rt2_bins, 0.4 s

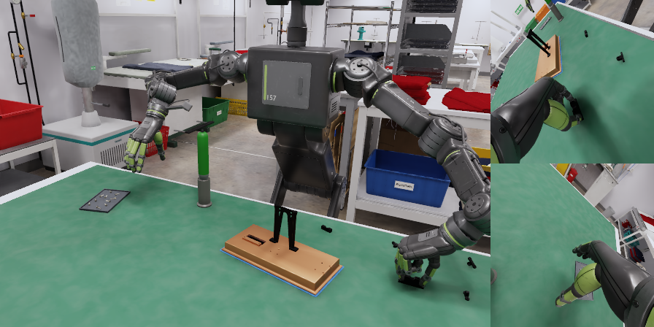R 411 -309 137, 0 0 -100, 100 0 0, 96, tips 15 -12 123, 21 106 124, 4 106 125, -13 107 122, -28 104 102. L 454 464 19, 0 -1 -100, -1 100 -1, 14, tips 15 -26 124, 16 -67 125, 7 -44 65, -10 -41 58, -21 -40 53. Base. Camera 1268 457 562, -83 -43 -36, -46 89 1

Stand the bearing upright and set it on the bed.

0 128 128 128 128 128 128 0 128 128 128 128 128 128 128 128 128 128 128 128 128 128 128 130 124 142 128 128 126 255 128 128 128 128 128 128 128 127 127 128 127 126 128 127 127 128 128 128
